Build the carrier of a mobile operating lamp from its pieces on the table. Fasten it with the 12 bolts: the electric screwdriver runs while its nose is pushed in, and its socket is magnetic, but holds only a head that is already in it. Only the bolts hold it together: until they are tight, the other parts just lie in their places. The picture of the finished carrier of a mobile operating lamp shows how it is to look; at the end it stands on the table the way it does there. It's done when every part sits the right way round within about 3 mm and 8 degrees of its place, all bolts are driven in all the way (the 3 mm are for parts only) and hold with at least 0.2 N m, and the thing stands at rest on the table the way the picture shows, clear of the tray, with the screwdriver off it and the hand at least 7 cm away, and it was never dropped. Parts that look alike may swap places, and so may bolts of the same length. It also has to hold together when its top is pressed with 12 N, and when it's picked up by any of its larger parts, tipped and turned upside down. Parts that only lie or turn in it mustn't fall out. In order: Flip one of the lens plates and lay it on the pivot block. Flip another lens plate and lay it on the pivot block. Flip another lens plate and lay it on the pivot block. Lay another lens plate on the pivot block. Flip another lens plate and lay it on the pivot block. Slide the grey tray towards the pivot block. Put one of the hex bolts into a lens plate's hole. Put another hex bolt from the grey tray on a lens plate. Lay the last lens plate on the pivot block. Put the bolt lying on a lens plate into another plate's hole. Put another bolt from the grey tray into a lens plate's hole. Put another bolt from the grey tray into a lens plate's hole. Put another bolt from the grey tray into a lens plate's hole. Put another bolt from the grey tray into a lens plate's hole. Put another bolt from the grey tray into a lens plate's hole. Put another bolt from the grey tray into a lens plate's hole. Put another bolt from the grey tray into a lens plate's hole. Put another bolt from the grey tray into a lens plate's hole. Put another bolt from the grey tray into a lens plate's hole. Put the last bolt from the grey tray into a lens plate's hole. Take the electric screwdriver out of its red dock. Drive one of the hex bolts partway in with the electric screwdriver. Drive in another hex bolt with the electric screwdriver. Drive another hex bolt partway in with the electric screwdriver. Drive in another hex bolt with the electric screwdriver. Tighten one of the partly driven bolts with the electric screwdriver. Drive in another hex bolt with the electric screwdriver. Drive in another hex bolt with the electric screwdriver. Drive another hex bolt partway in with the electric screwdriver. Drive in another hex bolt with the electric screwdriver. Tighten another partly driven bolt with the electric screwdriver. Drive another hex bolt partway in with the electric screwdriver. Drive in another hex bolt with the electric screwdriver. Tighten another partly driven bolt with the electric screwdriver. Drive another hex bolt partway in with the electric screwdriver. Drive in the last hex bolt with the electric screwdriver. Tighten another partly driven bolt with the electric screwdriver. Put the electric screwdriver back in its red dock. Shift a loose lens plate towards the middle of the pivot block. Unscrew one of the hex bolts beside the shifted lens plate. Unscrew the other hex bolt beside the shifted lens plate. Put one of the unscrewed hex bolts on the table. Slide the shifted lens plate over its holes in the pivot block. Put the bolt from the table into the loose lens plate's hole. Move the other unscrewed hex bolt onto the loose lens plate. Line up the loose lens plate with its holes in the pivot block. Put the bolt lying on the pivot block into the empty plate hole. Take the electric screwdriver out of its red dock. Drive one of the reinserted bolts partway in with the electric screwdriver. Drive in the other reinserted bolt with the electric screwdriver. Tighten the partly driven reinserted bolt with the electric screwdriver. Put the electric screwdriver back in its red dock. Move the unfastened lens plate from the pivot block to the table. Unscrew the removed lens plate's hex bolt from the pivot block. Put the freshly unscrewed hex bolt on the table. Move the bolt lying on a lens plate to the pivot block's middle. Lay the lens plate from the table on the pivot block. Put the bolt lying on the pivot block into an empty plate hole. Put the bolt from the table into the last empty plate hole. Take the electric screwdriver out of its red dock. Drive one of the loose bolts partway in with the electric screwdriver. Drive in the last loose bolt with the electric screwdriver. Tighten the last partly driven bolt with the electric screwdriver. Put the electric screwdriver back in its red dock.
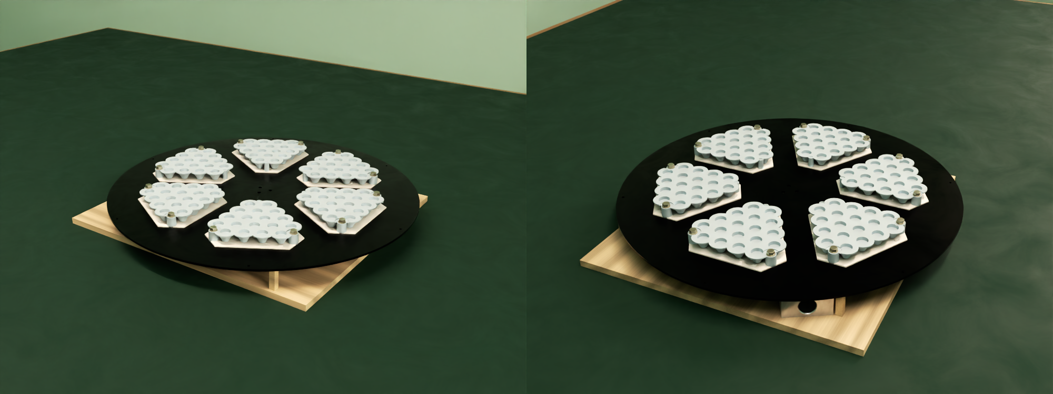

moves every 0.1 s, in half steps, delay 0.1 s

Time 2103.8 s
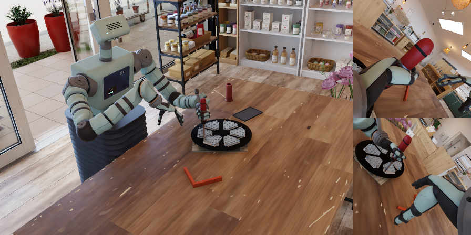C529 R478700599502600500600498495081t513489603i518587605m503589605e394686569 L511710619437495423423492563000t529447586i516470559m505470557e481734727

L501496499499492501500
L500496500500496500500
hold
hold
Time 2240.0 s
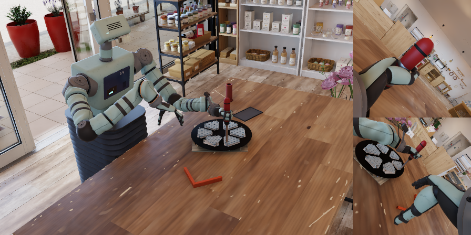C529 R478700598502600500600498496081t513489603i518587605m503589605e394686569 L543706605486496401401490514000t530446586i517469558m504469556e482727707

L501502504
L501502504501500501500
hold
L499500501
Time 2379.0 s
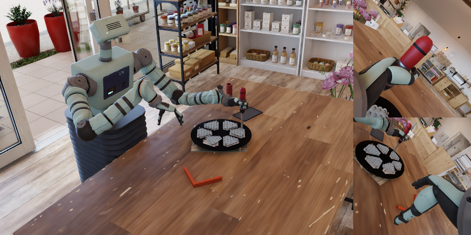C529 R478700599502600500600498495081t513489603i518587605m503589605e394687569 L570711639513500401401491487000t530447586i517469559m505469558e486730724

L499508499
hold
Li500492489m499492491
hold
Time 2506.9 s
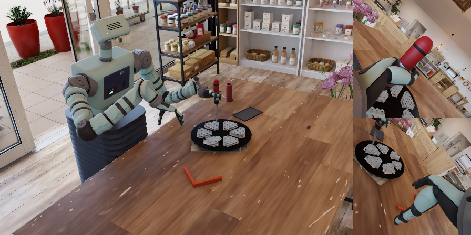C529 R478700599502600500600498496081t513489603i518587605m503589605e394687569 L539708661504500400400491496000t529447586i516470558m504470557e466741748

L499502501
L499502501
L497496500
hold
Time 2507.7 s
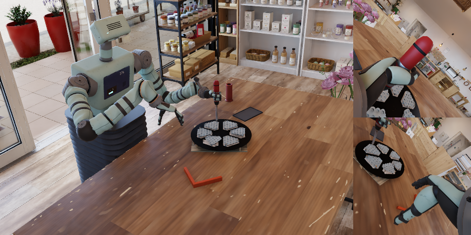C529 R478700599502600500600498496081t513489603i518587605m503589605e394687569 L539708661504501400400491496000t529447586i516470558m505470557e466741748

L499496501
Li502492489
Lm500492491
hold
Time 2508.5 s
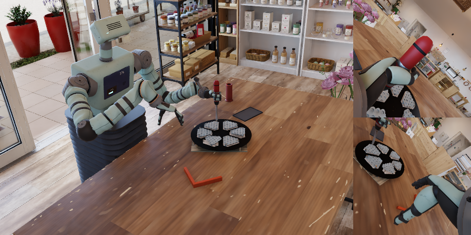C529 R478700599502600500600498495081t513489603i518587605m503589605e394686569 L539708661504500400400491496000t529447586i517470558m505470557e466741748

hold
hold
hold
hold
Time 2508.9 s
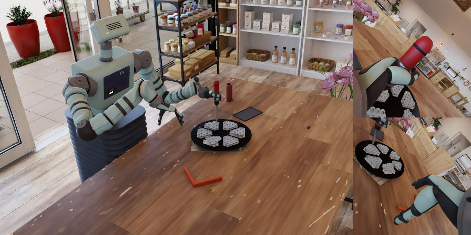C529 R478700599502600500600498495081t513489603i518587605m503589605e394687569 L539708661504500400400491496000t529447586i517470558m505470557e466741748

hold
hold
hold
hold
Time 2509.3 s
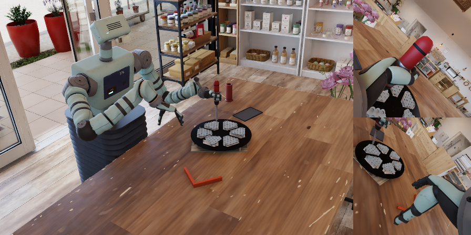C529 R478700599502600500600498496081t513489603i518587605m503589605e394687569 L539708661504500400400491496000t529447586i517470558m505470557e466741748

hold
hold
hold
Lm499492491
hold
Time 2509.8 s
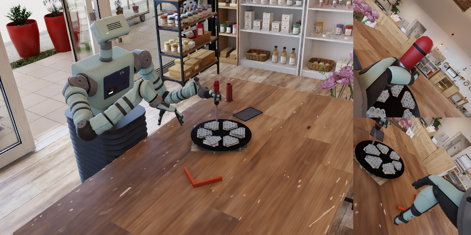C529 R478700599502600500600498495081t513489603i518587605m503589605e394687569 L539708661504500400400491496000t529447586i517470558m505470557e466741748

hold
Lm500492491
hold
hold
hold
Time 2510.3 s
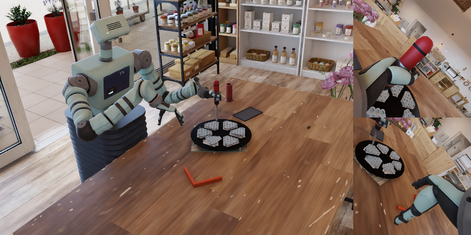C529 R478700599502600500600498495081t513489603i518587605m503589605e394687569 L539708661504500400400491496000t529447586i517470558m504470557e466741748

Lm501492491
hold
hold
hold
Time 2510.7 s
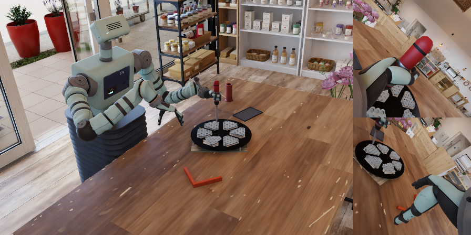C529 R478700599502600500600498496081t513489603i518587605m503589605e394687569 L539708661504500400400491496000t529447586i517470558m505470557e466741748

hold
Li501492489
hold
hold
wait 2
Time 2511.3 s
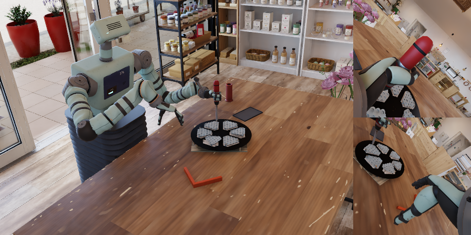C529 R478700599502600500600498495081t513489603i518587605m503589605e394687569 L539708661504500400400491496000t529447586i517470558m505470557e466741748

hold
hold
Lm500492491
hold
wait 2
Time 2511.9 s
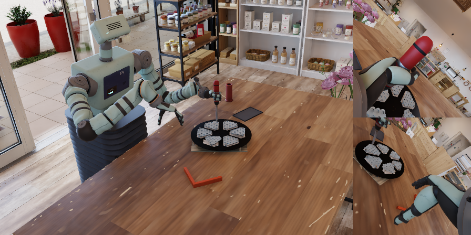C529 R478700599502600500600498496081t513489603i518587605m503589605e394687569 L539708661504500400400491496000t529447586i517470558m505470557e466741748

hold
hold
hold
hold
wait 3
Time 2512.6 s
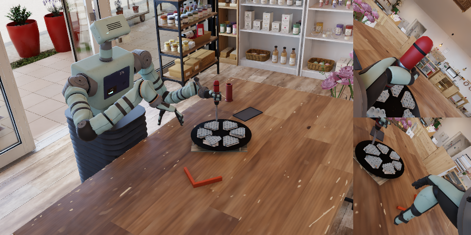C529 R478700599502600500600498496081t513489603i518587605m503589605e394687569 L539708661504500400400491496000t529447586i517470558m505470557e466741748

hold
hold
hold
hold
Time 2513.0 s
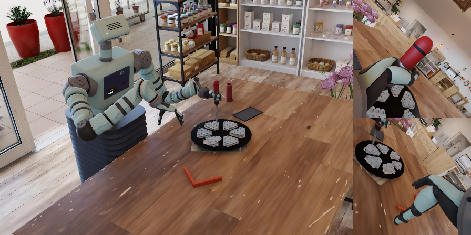C529 R478700599502600500600498495081t513489603i518587605m503589605e394687569 L539708661504500400400491496000t529447586i517470558m505470557e466741748

hold
hold
hold
hold
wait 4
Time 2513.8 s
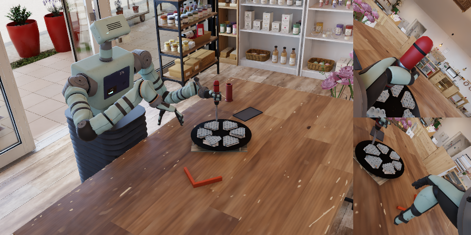C529 R478700599502600500600498496081t513489603i518587605m503589605e394687569 L539708661504500400400491496000t529447586i517470558m505470557e466741748

hold
hold
hold
hold
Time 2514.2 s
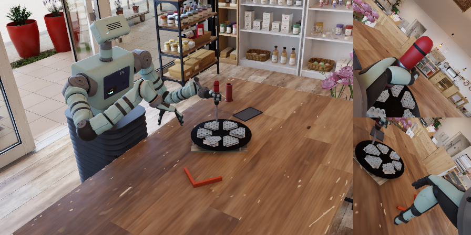C529 R478700599502600500600498495081t513489603i518587605m503589605e394687569 L539708661504500400400491496000t529447586i517470558m505470557e466741748

hold
hold
hold
hold
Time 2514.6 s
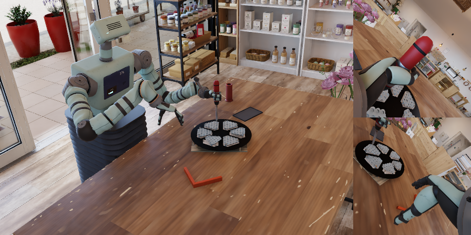C529 R478700599502600500600498496081t513489603i518587605m503589605e394687569 L539708661504500400400491496000t529447586i517470558m505470557e466741748

hold
hold
hold
hold
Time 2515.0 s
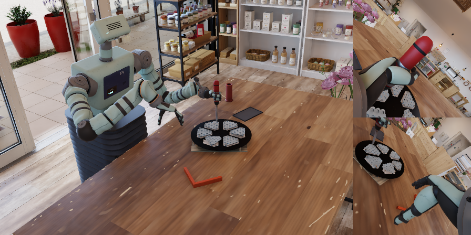C529 R478700599502600500600498495081t513489603i518587605m503589605e394687569 L539708661504500400400491496000t529447586i517470558m505470557e466741748

Li502492488
hold
hold
hold
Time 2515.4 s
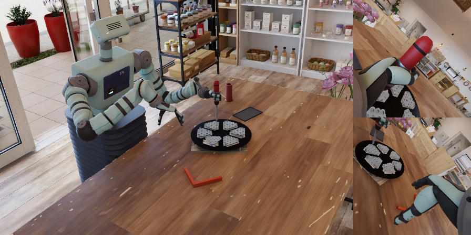C529 R478700599502600500600498495081t513489603i518587605m503589605e394687569 L539708661504500400400491496000t529447586i517470558m505470557e466741748

L496498501500500500500
L494500500
L494502500i501492489
L497504500497500500500
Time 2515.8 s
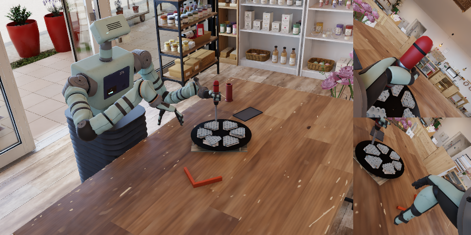C529 R478700599502600500600498495081t513489603i518587605m503589605e394686569 L539709661504501400400491496000t529447586i517470558m505470557e466741748

L500508500
L499508501
L499506501
hold
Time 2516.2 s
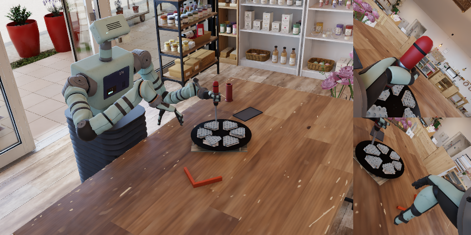C529 R478700599502600500600498495081t513489603i518587605m503589605e394687569 L538710661504500400400492496000t529447586i517470558m505470557e465741749

hold
L500502500
L501498501
L501494501499500501500
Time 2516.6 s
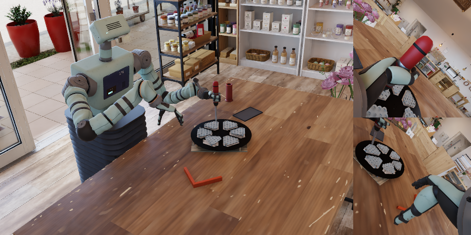C529 R478700599502600500600498495081t513489603i518587605m503589605e394687569 L539709661504500400400491496000t529447586i517470558m505470557e465741749

L501492501
L499492501
L499494501
Li501492489
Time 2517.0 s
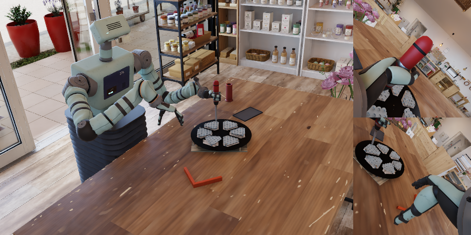C529 R478700599502600500600498495081t513489603i518587605m503589605e394687569 L539708661504501400401491496000t529447586i517470558m505470557e466741748

hold
hold
hold
hold
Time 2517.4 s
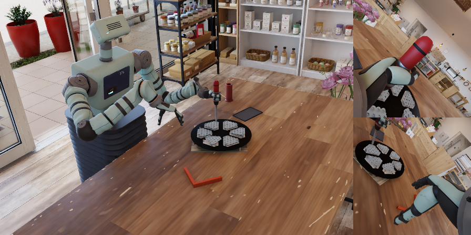C529 R478700599502600500600498496081t513489603i518587605m503589605e394686569 L539708661504500400401491496000t529447586i517470558m505470557e466741748

hold
hold
hold
hold
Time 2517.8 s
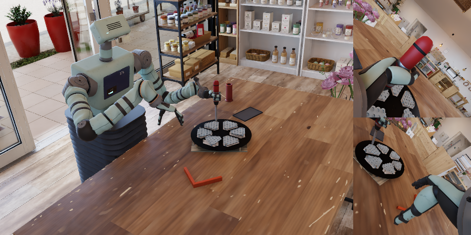C529 R478700599502600500600498495081t513489603i518587605m503589605e394686569 L539708661504500400401491496000t529447586i517470558m505470557e466741748

hold
hold
hold
hold
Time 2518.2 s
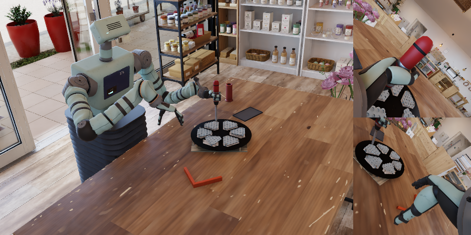C529 R478700599502600500600498496081t513489603i518587605m503589605e394686569 L539708661504500400401491496000t529447586i517470558m505470557e466741748

hold
hold
hold
Lm500491492
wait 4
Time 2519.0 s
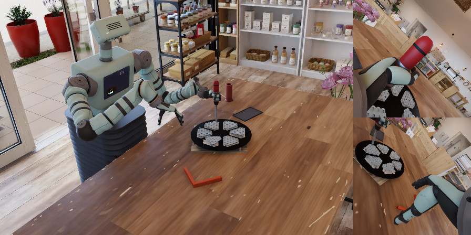C529 R478700599502600500600498495081t513489603i518587605m503589605e394687569 L539708661504500400401491496000t529447586i517470558m505470557e466741748

hold
hold
hold
hold
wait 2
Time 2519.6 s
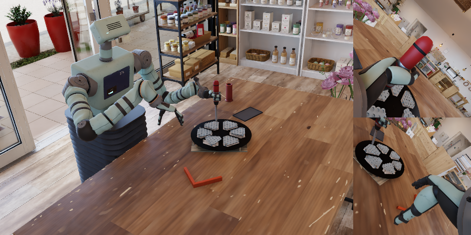C529 R478700599502600500600498495081t513489603i518587605m503589605e394687569 L539708661504500400401491496000t529447586i517470558m505470557e466741748

hold
hold
hold
Lm500492491
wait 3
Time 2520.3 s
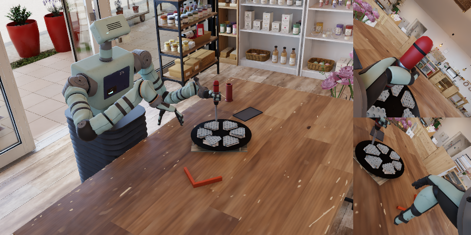C529 R478700599502600500600498495081t513489603i518587605m503589605e394687569 L539708661504500400401491496000t529447586i517470558m504470557e466741748

hold
hold
hold
hold
hold
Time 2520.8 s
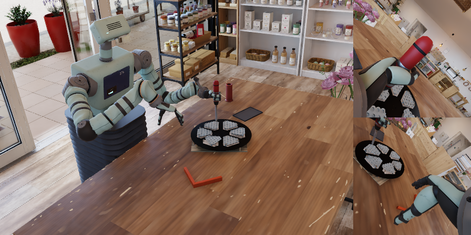C529 R478700599502600500600498495081t513489603i518587605m503589605e394687569 L539708661504500400401491496000t529447586i517470558m504470557e466741748

hold
hold
hold
hold
hold
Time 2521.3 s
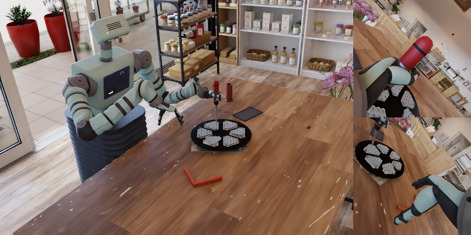C529 R478700599502600500600498496081t513489603i518587605m503589605e394687569 L539708661504500400401491496000t529447586i517470558m504470557e466741748

hold
hold
hold
hold
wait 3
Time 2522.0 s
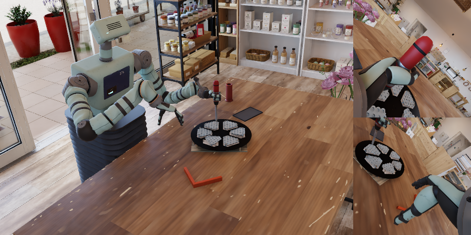C529 R478700599502600500600498495081t513489603i518587605m503589605e394687569 L539708661504500400401491496000t529447586i517470558m504470557e466741748

hold
hold
hold
hold
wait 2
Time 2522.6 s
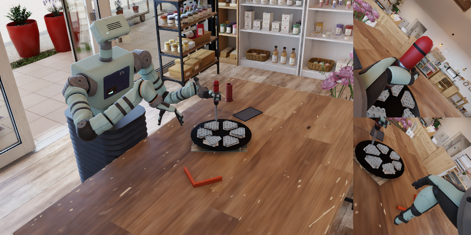C529 R478700599502600500600498495081t513489603i518587605m503589605e394687569 L539708661504500400401491496000t529447586i517470558m504470557e466741748

Li501492490
hold
hold
hold
hold
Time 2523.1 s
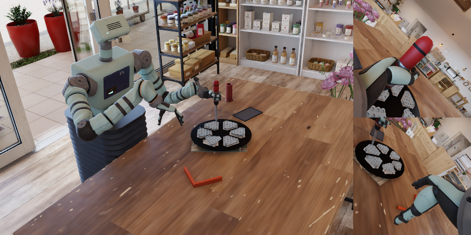C529 R478700599502600500600498495081t513489603i518587605m503589605e394687569 L539708661504500400401491496000t529447586i516470558m504470557e466741748

hold
hold
hold
hold
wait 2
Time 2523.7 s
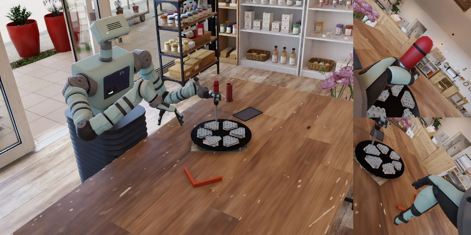C529 R478700599502600500600498495081t513489603i518587605m503589605e394687569 L539708661504500400401491496000t529447586i516470558m504470557e466741748

hold
L499494501
L497490500i501492489
L497486500
